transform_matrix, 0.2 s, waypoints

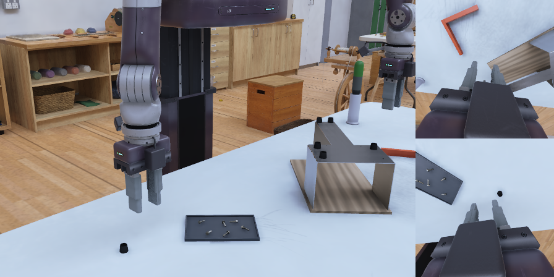R 330 -520 851, 0 1 -100, 1 -100 -1, 34. L 480 189 943, 1 0 -100, 1 -100 0, 34. Base. Camera 944 -971 1231, -67 67 -32, 71 71 1
right matrix: 1.000 0.009 -0.001 0.330 0.009 -1.000 0.006 -0.520 -0.001 -0.006 -1.000 0.851; gripper: 0.034
left matrix: 1.000 0.007 0.006 0.480 0.007 -1.000 -0.001 0.189 0.006 0.001 -1.000 0.943; gripper: 0.034
base: 0.000 0.000 0.000

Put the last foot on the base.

right matrix: 1.000 0.009 0.001 0.320 0.009 -1.000 -0.005 -0.559 0.001 0.005 -1.000 0.828
left matrix: 1.000 0.007 0.005 0.480 0.007 -1.000 -0.002 0.190 0.005 0.002 -1.000 0.943
